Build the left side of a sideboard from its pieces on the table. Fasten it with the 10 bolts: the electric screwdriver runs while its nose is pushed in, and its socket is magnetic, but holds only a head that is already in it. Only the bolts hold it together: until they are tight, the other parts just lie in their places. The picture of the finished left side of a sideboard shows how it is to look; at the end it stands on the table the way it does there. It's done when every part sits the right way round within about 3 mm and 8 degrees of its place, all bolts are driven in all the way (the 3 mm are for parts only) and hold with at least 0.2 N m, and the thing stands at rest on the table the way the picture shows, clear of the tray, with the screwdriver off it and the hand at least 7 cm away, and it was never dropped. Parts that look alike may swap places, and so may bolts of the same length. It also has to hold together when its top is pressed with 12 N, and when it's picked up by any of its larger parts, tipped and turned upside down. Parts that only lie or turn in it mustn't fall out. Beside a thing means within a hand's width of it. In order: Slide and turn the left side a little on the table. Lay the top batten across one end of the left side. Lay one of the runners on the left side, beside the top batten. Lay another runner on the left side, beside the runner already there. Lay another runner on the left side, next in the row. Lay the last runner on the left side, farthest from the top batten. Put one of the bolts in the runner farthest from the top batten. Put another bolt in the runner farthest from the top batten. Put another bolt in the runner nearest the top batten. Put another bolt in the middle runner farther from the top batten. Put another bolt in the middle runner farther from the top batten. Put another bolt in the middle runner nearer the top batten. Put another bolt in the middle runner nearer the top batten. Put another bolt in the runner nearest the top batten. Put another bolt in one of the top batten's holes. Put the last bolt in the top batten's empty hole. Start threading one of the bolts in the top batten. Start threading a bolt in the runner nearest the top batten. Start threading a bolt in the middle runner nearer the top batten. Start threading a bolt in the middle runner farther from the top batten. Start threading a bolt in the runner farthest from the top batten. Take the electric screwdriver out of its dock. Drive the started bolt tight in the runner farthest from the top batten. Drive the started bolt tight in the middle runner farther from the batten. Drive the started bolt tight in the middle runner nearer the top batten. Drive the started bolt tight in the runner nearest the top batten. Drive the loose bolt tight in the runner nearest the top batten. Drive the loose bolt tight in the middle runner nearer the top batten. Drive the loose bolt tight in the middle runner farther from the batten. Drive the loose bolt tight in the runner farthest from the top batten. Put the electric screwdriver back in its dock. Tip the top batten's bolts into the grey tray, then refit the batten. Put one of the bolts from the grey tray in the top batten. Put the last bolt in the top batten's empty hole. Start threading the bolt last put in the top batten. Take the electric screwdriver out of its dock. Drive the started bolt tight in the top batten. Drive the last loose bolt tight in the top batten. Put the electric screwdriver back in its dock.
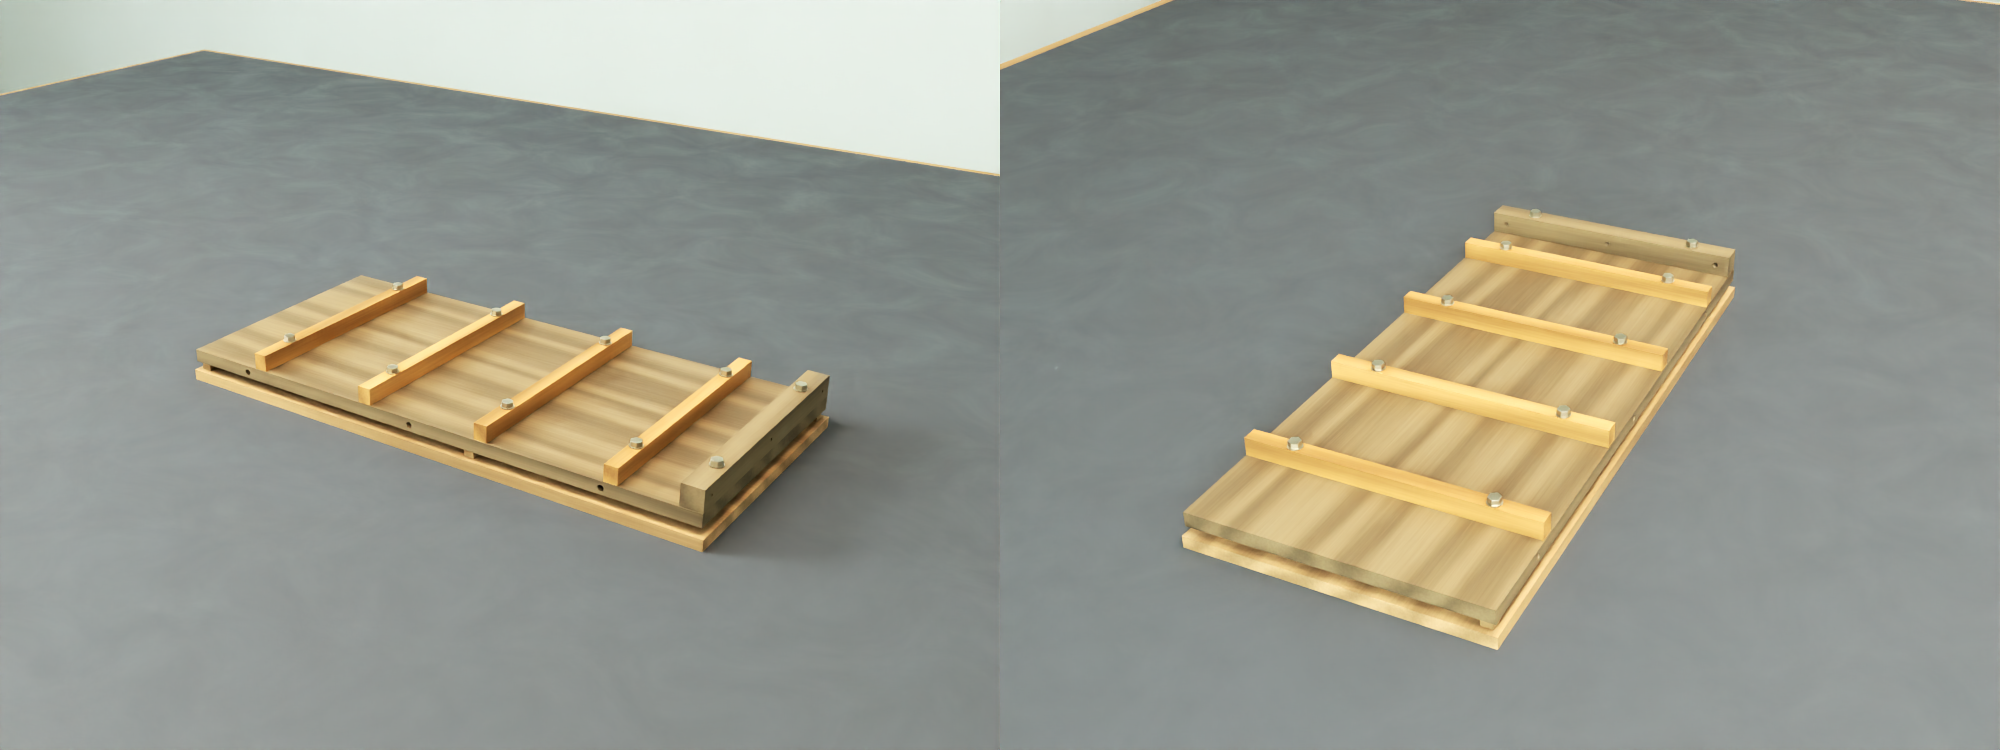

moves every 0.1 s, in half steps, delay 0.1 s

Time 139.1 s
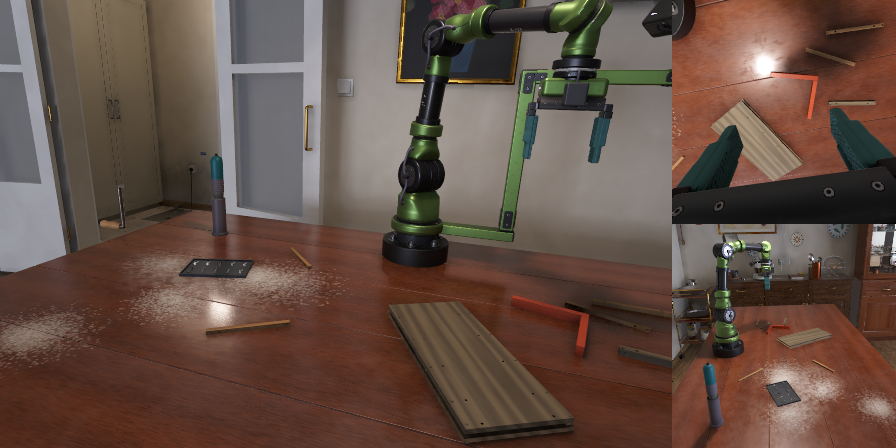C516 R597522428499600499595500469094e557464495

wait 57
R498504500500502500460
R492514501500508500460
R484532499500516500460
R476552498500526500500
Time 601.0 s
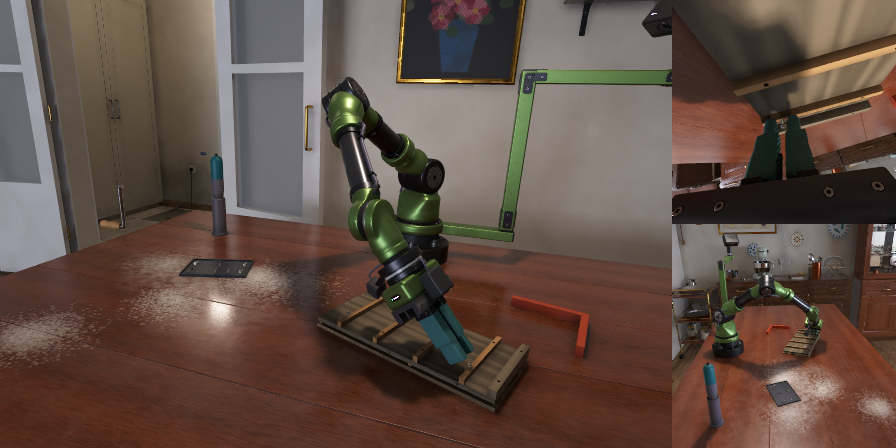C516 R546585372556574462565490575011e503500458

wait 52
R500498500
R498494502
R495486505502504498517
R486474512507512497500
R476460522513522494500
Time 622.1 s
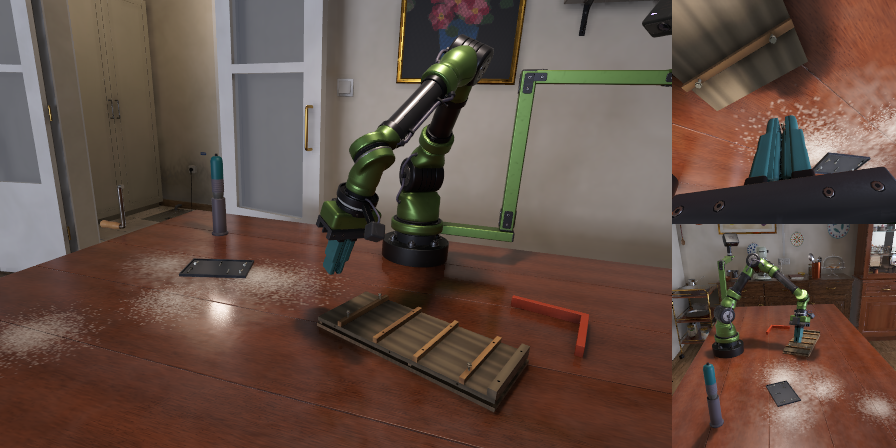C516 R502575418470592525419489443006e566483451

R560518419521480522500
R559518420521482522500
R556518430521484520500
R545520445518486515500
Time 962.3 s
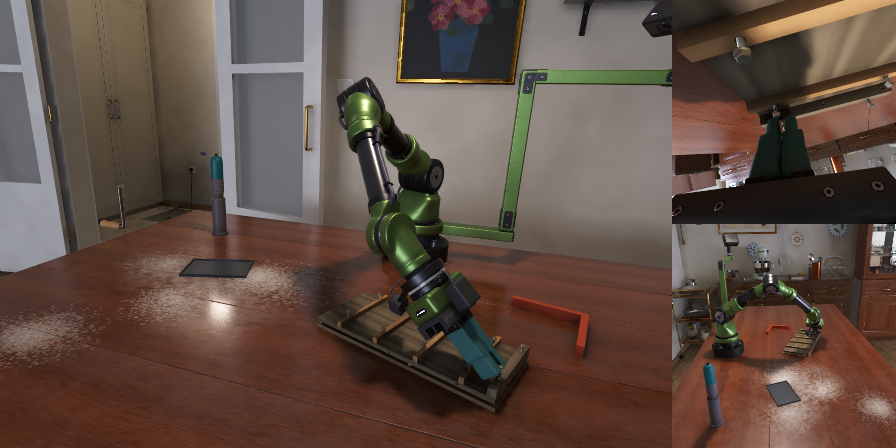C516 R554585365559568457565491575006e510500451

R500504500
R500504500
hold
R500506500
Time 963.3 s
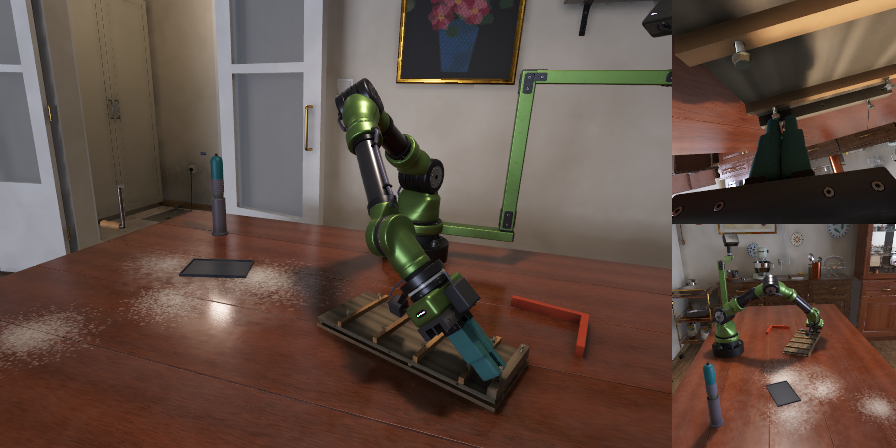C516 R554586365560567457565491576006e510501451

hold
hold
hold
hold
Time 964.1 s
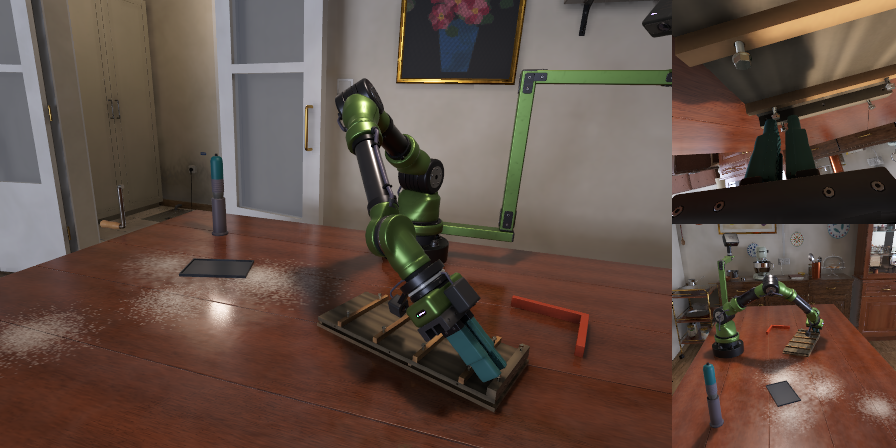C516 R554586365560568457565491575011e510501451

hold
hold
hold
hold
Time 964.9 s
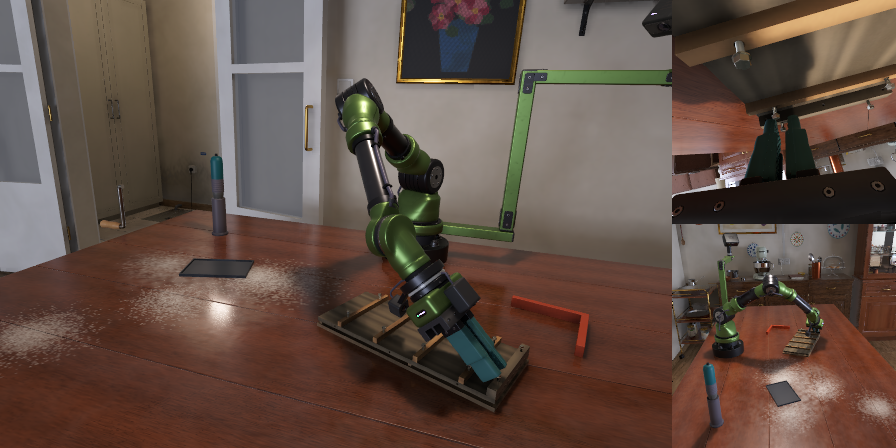C516 R554586365560568457565491576011e510501451

hold
hold
hold
hold
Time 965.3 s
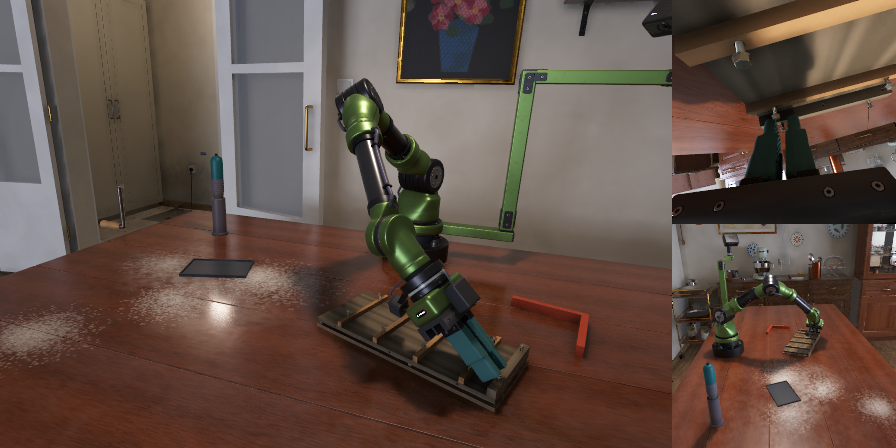C516 R554586365560568457565491576011e510501451

hold
hold
hold
hold
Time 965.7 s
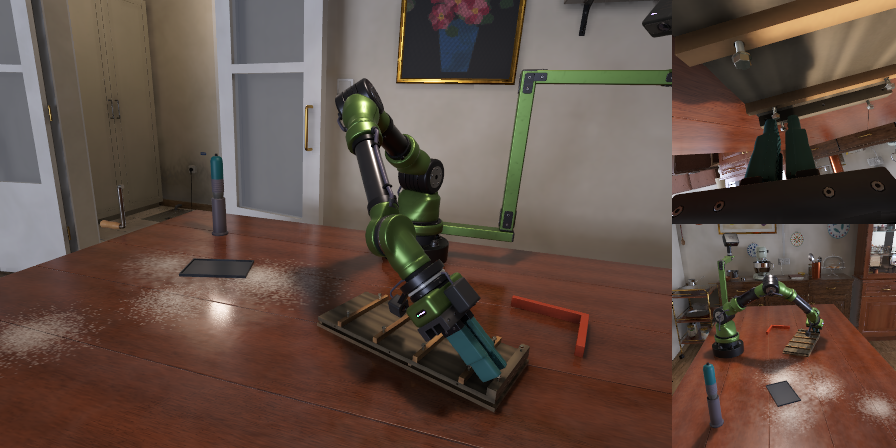C516 R554586365560568457565491576011e510501451

hold
hold
hold
hold
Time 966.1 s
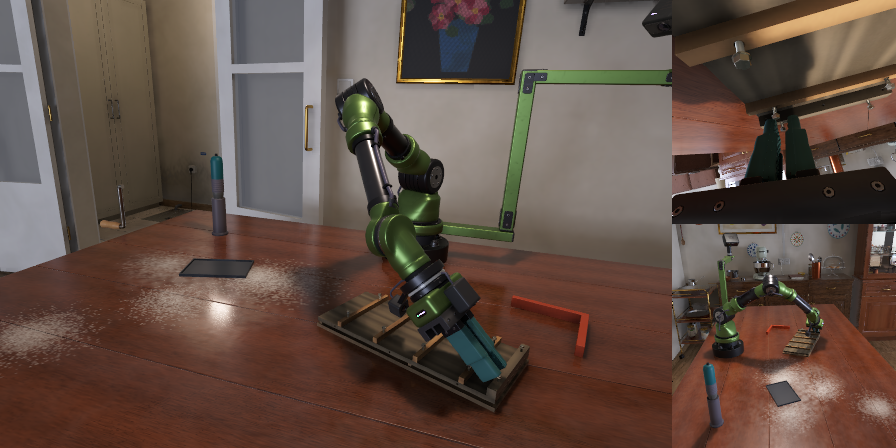C516 R554586365560568457565491576011e510501451

hold
hold
hold
hold
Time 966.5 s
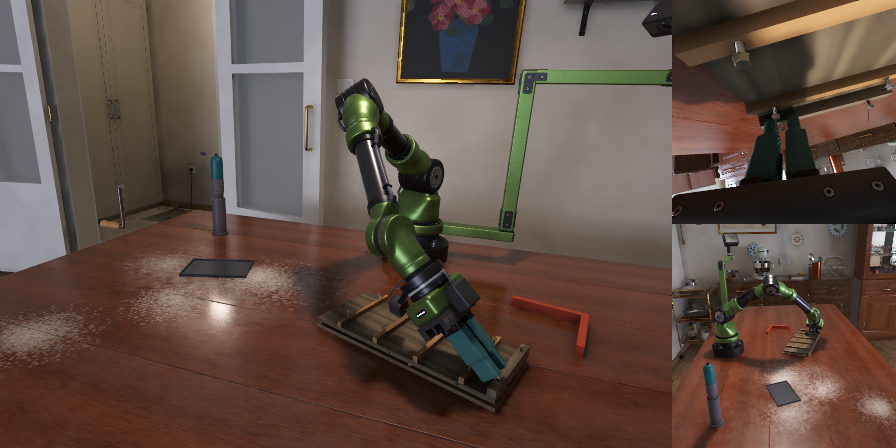C516 R554586365560568457565491576011e510501451

hold
hold
hold
hold
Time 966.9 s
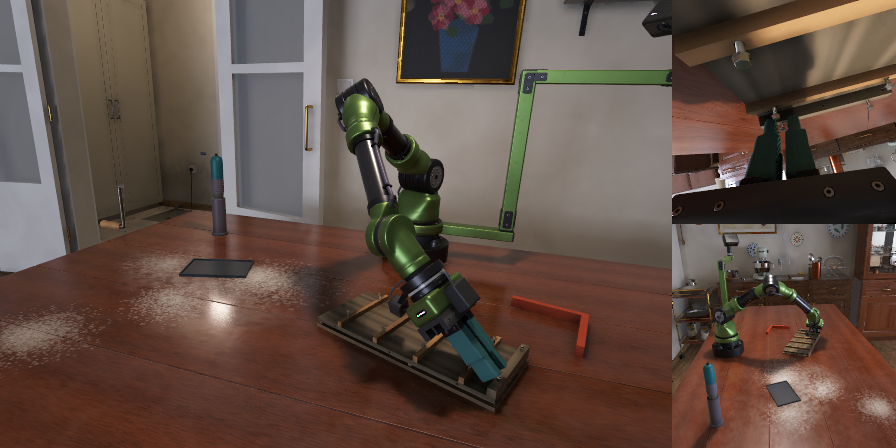C516 R554586365560568457565491576011e510501451

hold
hold
hold
hold
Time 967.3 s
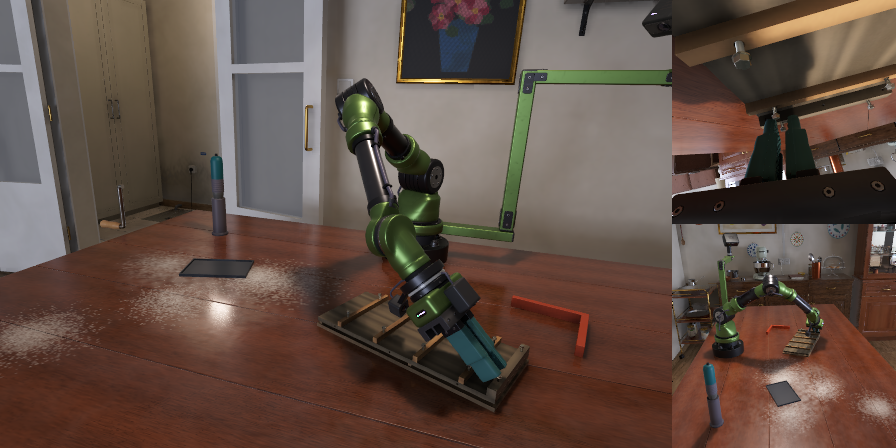C516 R554586365560568457565491576011e510501451

hold
hold
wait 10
R500498500
R500494502500500502500
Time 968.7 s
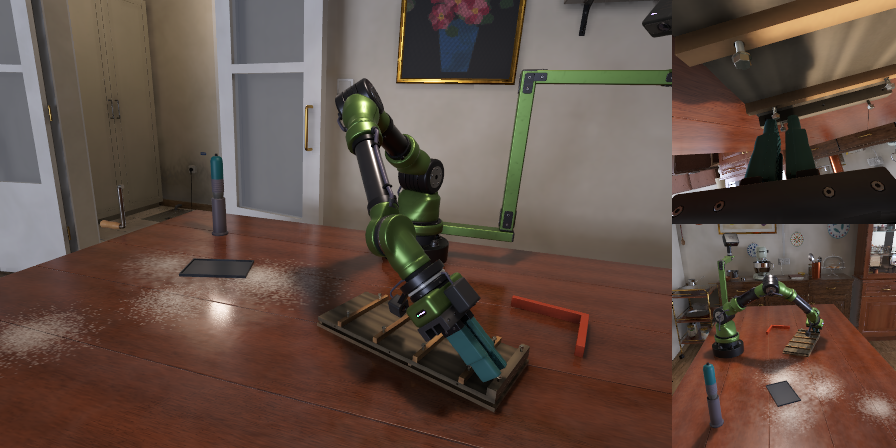C516 R554586365560568457565491575011e510501451

R501486506501498504519
R506476511506494513500
R515466519510490526500
R526458527514486539500
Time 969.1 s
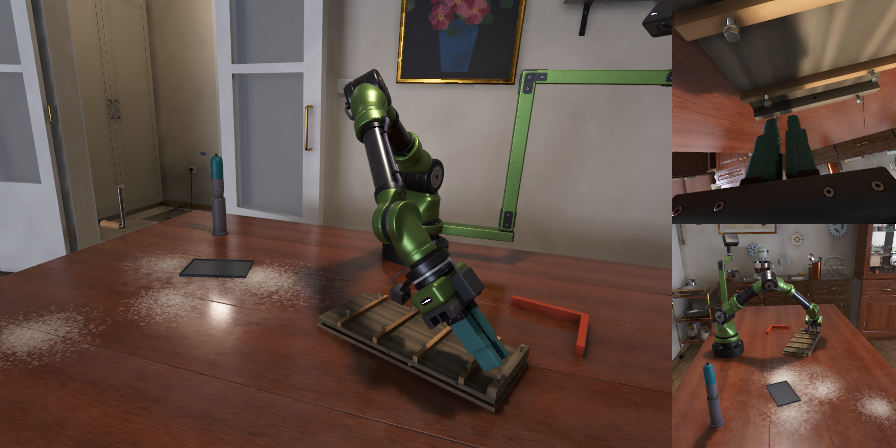C516 R556581367554575462562495578021e518492452

R535460534519480548500
R543478537522476552500
R545498538526476555500
R541520535526476551500
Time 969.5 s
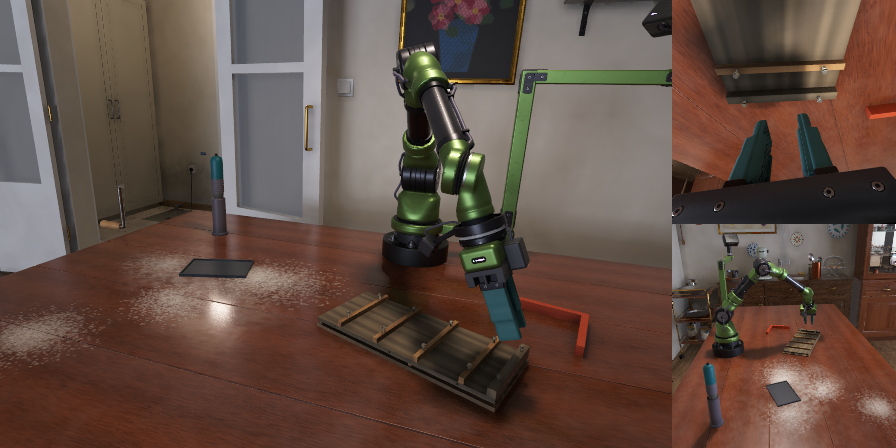C516 R565576375525595482549503587030e542482452

R535534532526478543500
R526538525519484531500
R518532515513488520500
R509520508507494509500
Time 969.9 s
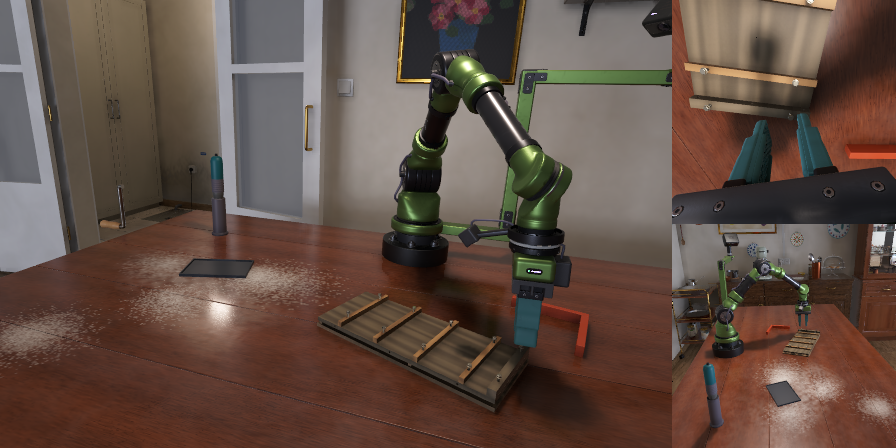C516 R570582380503600497537501593030e553485448

R504510503
R502506500
R502502500502500500500
hold
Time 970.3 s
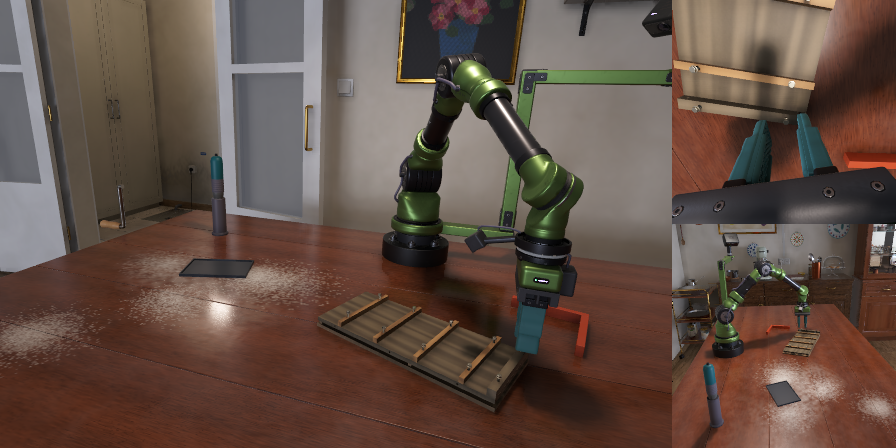C516 R571584381500600500536500593030e555487446

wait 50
R500498500
R500494502
R497494504
R495498505
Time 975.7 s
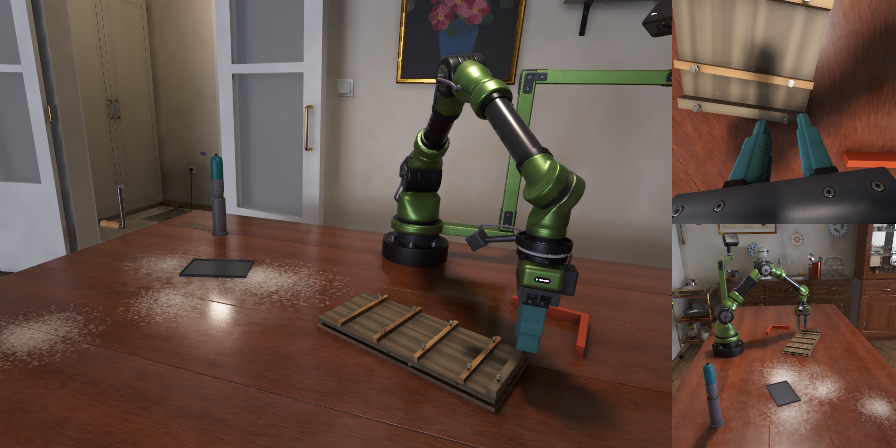C516 R571584381500600500536500593030e555487446

R495502505
R497506504
hold
hold
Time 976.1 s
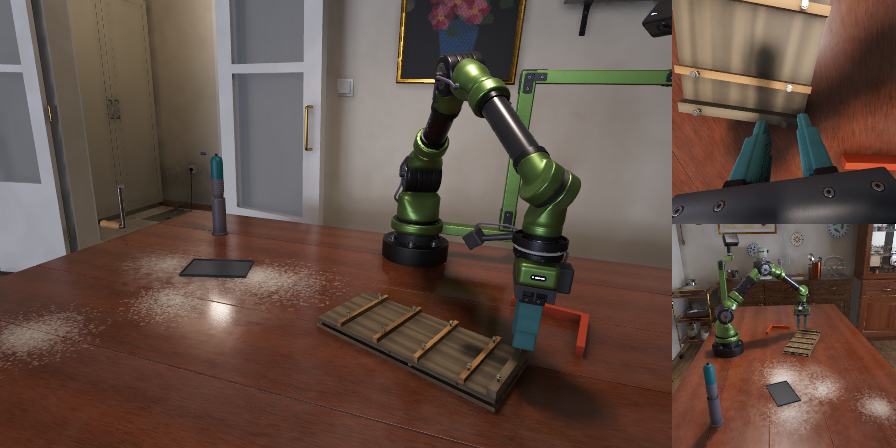C516 R570584382500600500536500593030e555486447

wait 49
R500502500500500500470
hold
R500500500
hold
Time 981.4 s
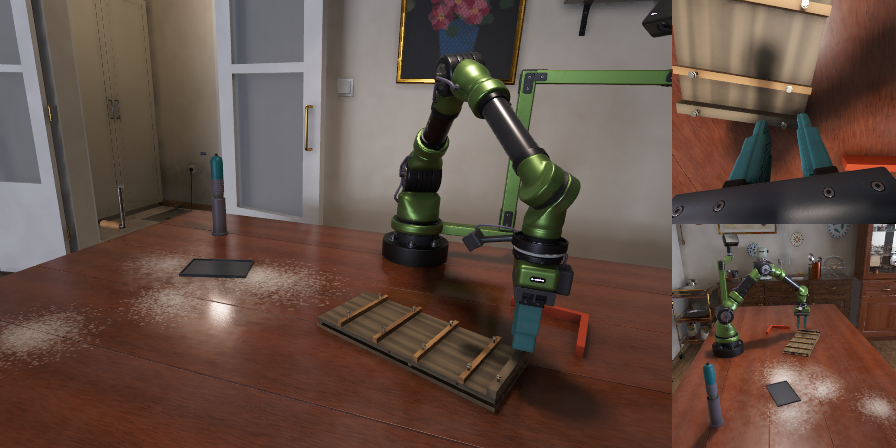C516 R570584382500600500536500593030e555486447

hold
hold
hold
hold
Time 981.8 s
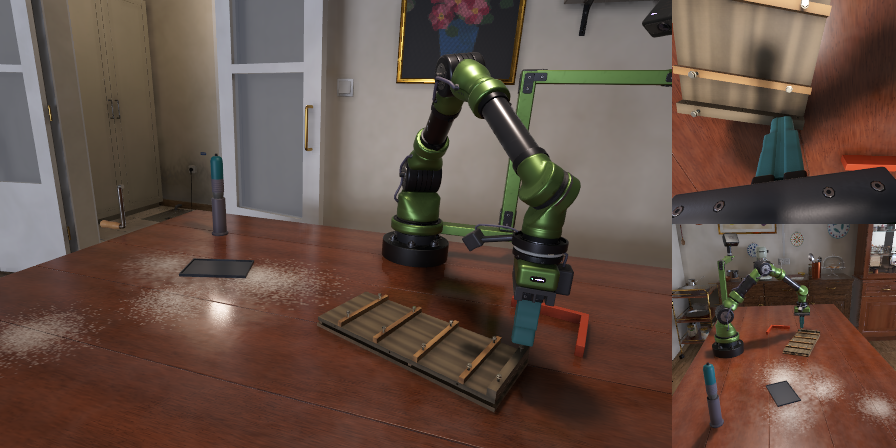C516 R570584382500600500536500593000e555486447

R500502500
R500506498
R500508498
R500508500
R500506500
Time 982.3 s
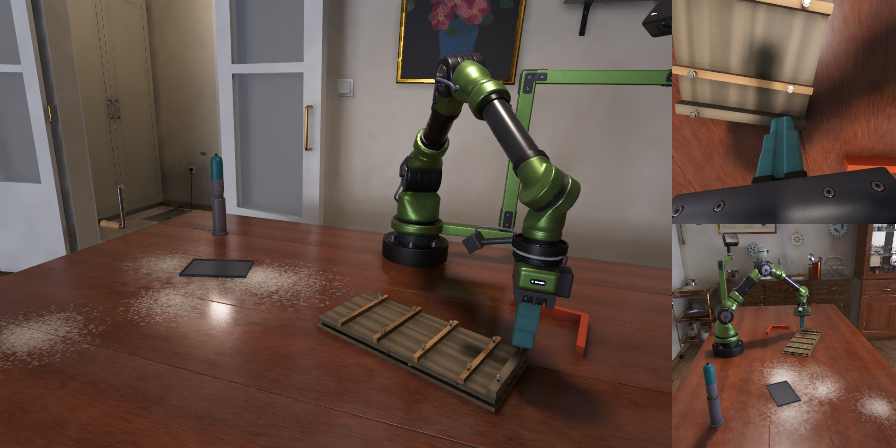C516 R570585382500600500536500593000e555487446

R500506500
R500506502500524500500
R500506502500564500500
R500506502500592500500
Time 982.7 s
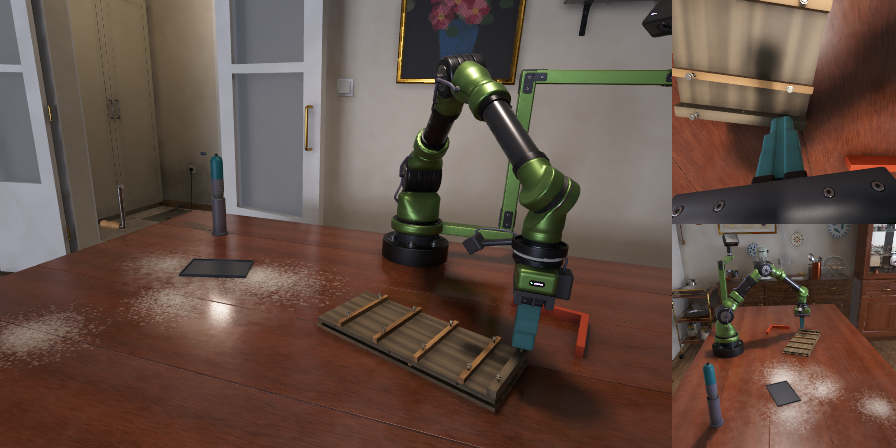C516 R570586382500600500542500591000e555487446

R500506502500602500500
R500506502500604500500
R500506502502606500500
R500506502502606500500
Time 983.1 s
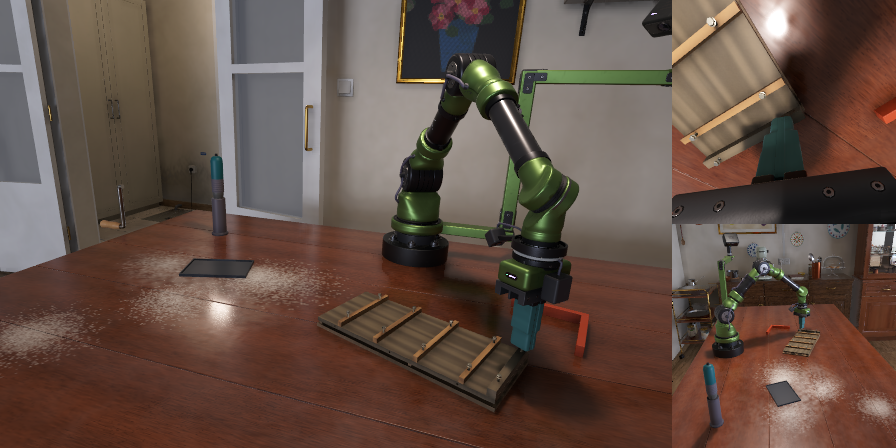C516 R570586382500600499595500530000e562486447

R500506502500604500500
R500506502500604500500
R500506502502604500500
R500506502502604500500
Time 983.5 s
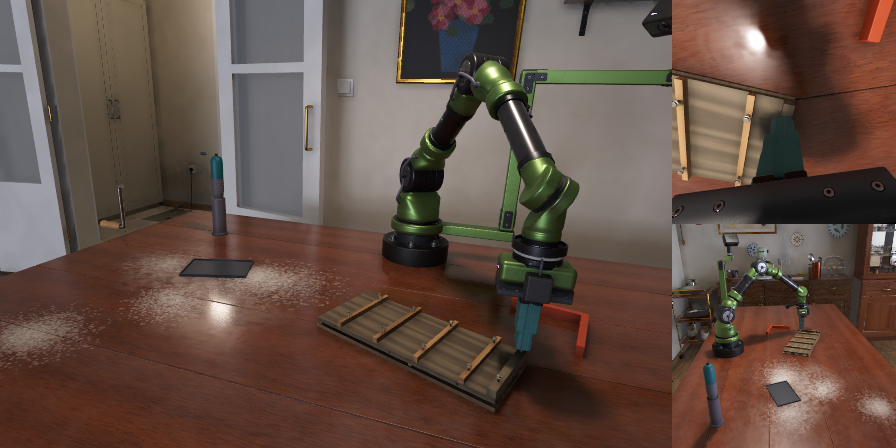C516 R570586382500600499593500462000e566487448

R500506502500604500500
R500506502500604500500
R500504502500604500500
R500506502500604500500
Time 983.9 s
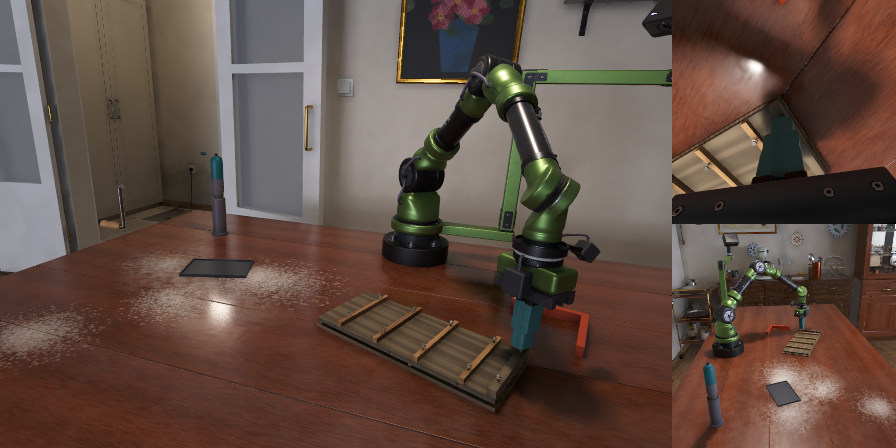C516 R570586382499600499530500404000e574488449

R500506502500604500500e538516502
R500502502502582500500
R500498502502540500500
R500496500500488500500
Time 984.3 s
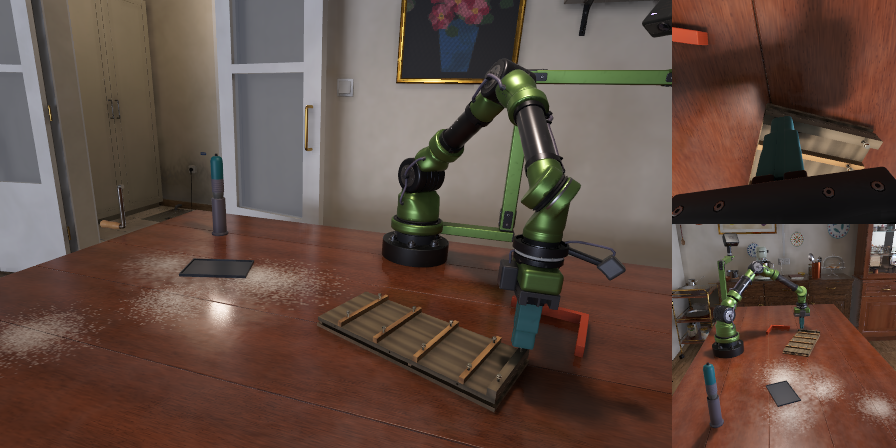C516 R570586382499600500466500406000e579490449

R500496500500438500500
R500500500500408500500
R500500500500400500500
R500498500500400500500
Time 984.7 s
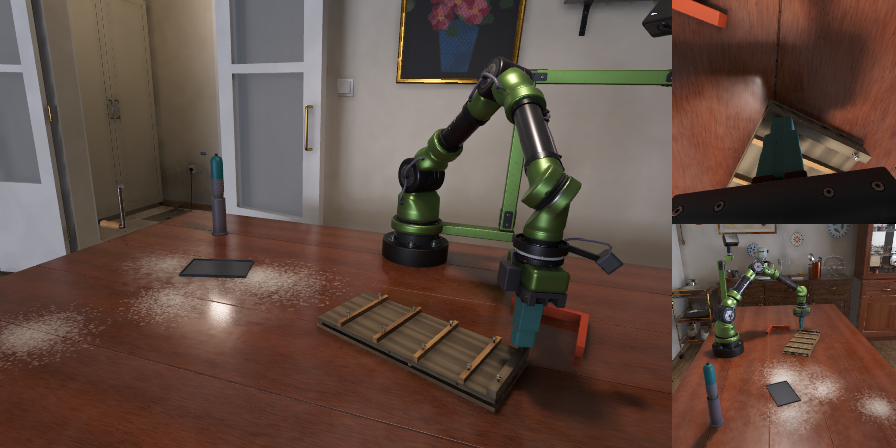C516 R570585382499600500514500401000e574488449

R500500500500400500500
R498500500500400500500
R498500500500400500500
R500500500500400500500
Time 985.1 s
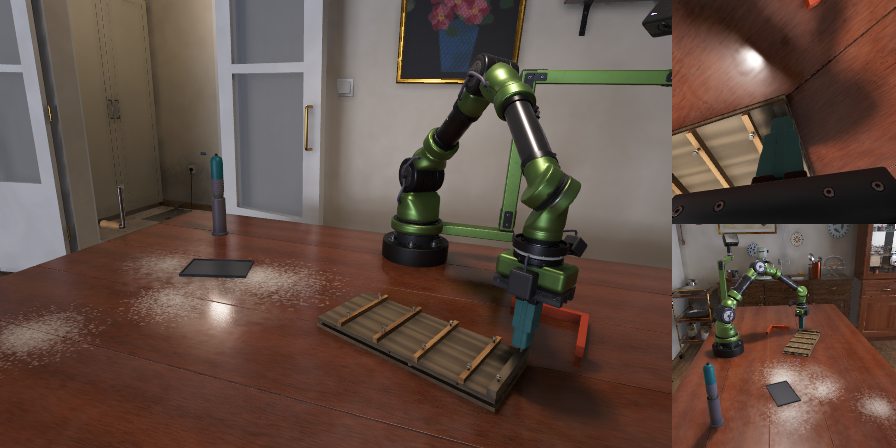C516 R570585382499600499573500431000e569487449

R500500500500400500500
R500500500500400500500
R500500500500400500500
R500500500500400500500
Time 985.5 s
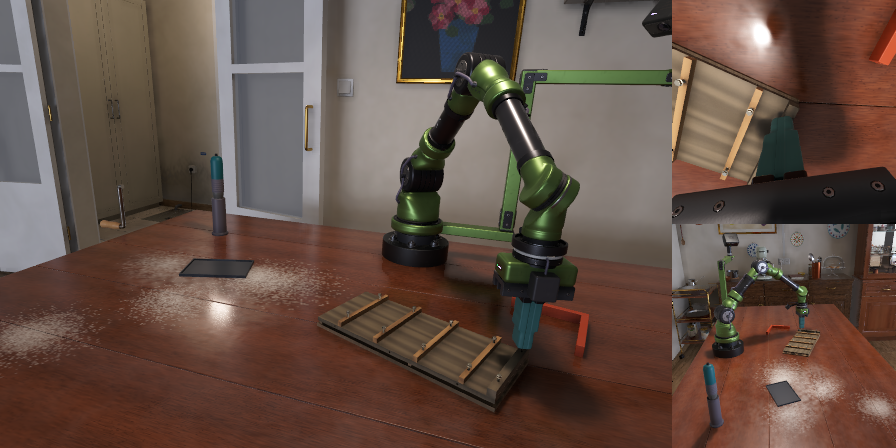C516 R570585382500600499599500511000e562486448

R500500500500400500500
R500500498500400500500
R500500498500400500500
R500500500500400500500
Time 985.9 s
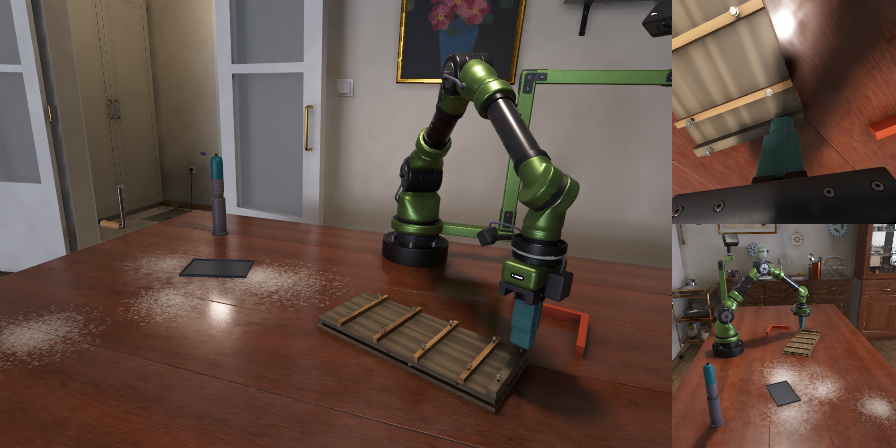C516 R570585382500600499564501577000e556487447

R500500502500400500500
R500500502500400500500
R500500500500400500500
R500502500500422500500
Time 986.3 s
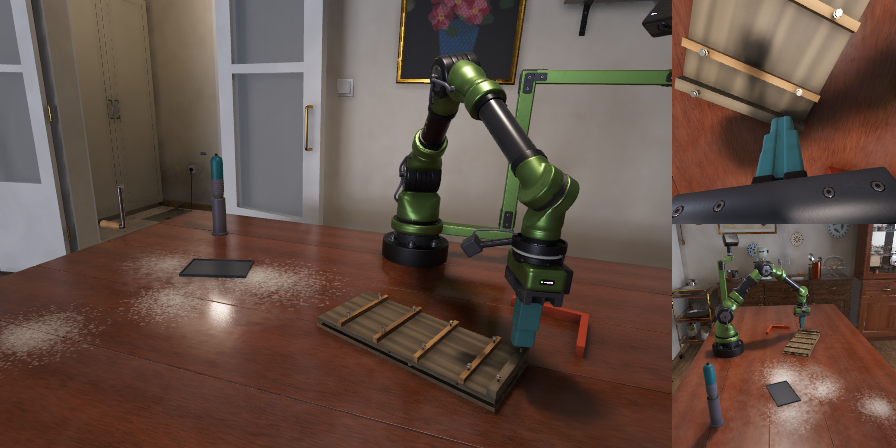C516 R570585382500600500493500600000e550487446

R500506500500462500500
R500506502
R502504500
R502504500500524500500
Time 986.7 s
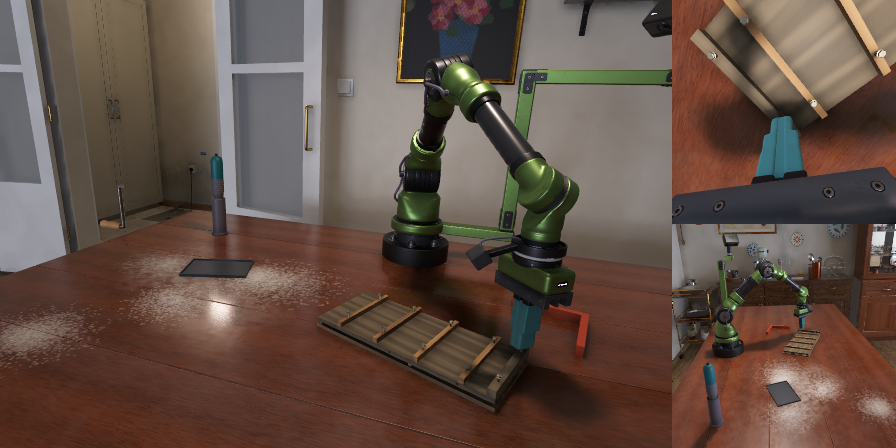C516 R570586382500600500467501594000e549488445

R500504500502564500500
R500504502502592500500
R500504502500602500500
R500504500500604500500
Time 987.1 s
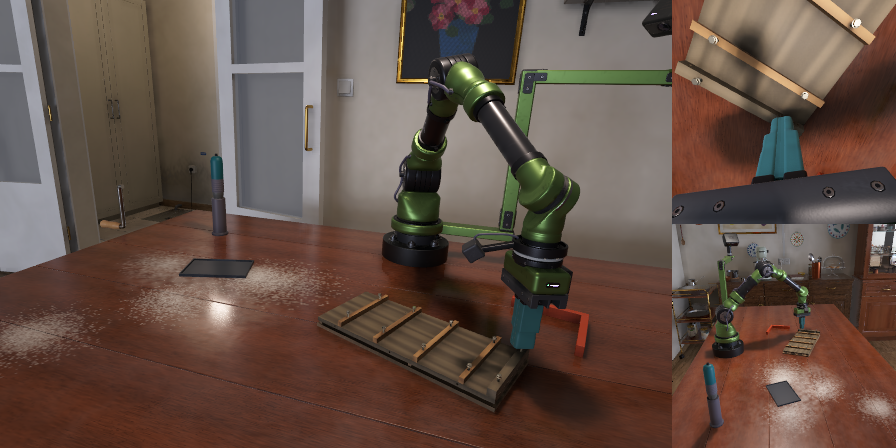C516 R570586382500600500516500599000e553487446

R500504500500604500500
R500504500500602500500e534498503
R500504500500602500500
R500504500500602500500
